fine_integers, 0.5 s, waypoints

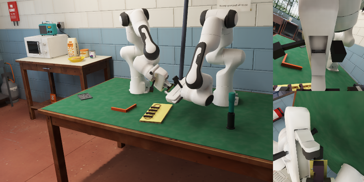R 434 123 208, 0 85 -53, -53 -45 -72, 12. L 439 143 207, -27 -96 9, -85 28 45, 80. Camera 1935 900 729, -79 -54 -30, -54 84 -7
43361,12287,20841,-20606,5906,3353,1236,43906,14294,20653,11740,-9593,6672,7960

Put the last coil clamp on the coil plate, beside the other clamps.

42687,11400,20098,-20787,6146,3382,37,46584,25770,21614,12522,-11204,7009,7560
